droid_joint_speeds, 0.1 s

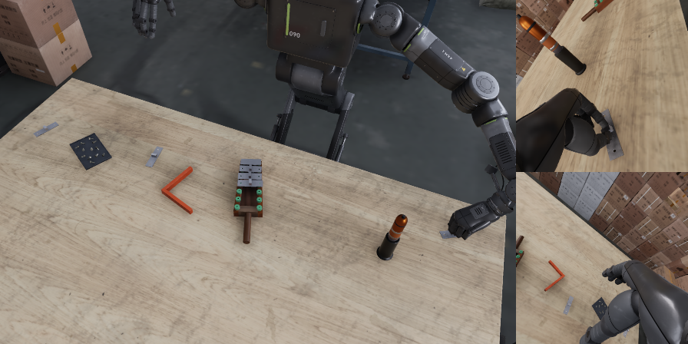R joints 13 116 20 120 -72 72 -143, 353 -338 473, 0 0 -100, 100 0 0, 96, tips 15 -12 123, 21 106 124, 4 106 125, -13 107 122, -28 104 102. L joints 29 68 -40 40 123 -74 -104, 354 613 20, 0 0 -100, -58 82 0, 0, tips 15 -36 124, 16 -55 125, 6 -44 72, -10 -40 64, -22 -39 58. Torso joints 318. Base. Camera 1194 317 1083, -58 -25 -77, -40 92 1

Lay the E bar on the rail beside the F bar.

[0.00, 0.00, 0.00, 0.00, 0.00, 0.00, 0.00, 0.00, 0.000, 0.000, 0.000, 0.000, 0.000, 0.000, 0.000, 0.000, 0.000, 0.000, 0.000, 0.000, 0.000, 0.000, 0.000, -0.06, 0.08, 0.02, 0.14, 0.04, 0.03, 0.07, 1.00, 0.000, 0.000, 0.000, 0.000, 0.000, 0.000, -0.005, -0.001, -0.017, 0.000, -0.004, -0.018, 0.000, 0.000, 0.000, 0.000, 0.000, 0.000, 0.00]
